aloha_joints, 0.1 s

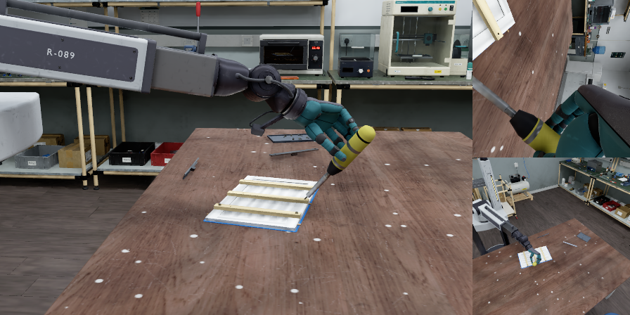R joints -20 80 98 -15 -23 -46, 764 210 896, 64 -41 -65, 52 85 -2, 28, tips 15 21 123, 20 64 123, 4 64 122, -12 63 120, -28 60 108. Torso joints 645. Base. Camera 626 -845 1165, -8 96 -26, 100 8 0
[-0.340, 1.389, 0.098, -0.258, -0.395, -0.811, 0.30, 0.015, 0.021, 0.123, 0.020, 0.064, 0.123, 0.004, 0.064, 0.122, -0.012, 0.063, 0.120, -0.028, 0.060, 0.108, 0.645, 0.000, 0.000, 0.000]

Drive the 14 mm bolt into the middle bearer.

[-0.376, 1.375, 0.085, -0.510, -0.353, -0.617, 0.14, 0.014, 0.047, 0.114, 0.020, 0.053, 0.120, 0.004, 0.054, 0.117, -0.013, 0.061, 0.119, -0.028, 0.060, 0.108, 0.645, 0.000, 0.000, 0.000]
